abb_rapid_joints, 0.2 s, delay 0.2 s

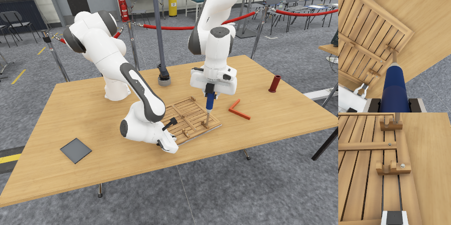R joints -5 44 25 112 58 42 41, 590 -81 793, -15 76 -63, 98 21 1, 0. L joints 1 9 26 124 -5 48 -10, 555 115 993, 0 0 -100, 64 77 0, 33. Camera 1155 -205 1467, -74 14 -65, 23 97 -5
T_ROB_R: MoveAbsJ [-5.3,44.3,24.6,111.8,58.3,41.8,40.8], vmax, fine, tool0;
T_ROB_R: g_MoveTo 0.0;
T_ROB_L: MoveAbsJ [0.6,8.7,26.1,124.2,-4.7,48.2,-10.3], vmax, fine, tool0;
T_ROB_L: g_MoveTo 33.0;

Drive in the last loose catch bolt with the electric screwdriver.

T_ROB_R: MoveAbsJ [-5.0,45.1,24.4,111.7,58.2,41.3,40.7], vmax, fine, tool0;
T_ROB_R: g_MoveTo 0.2;
T_ROB_L: MoveAbsJ [0.7,8.9,26.0,124.6,-5.0,47.7,-10.1], vmax, fine, tool0;
T_ROB_L: g_MoveTo 0.1;
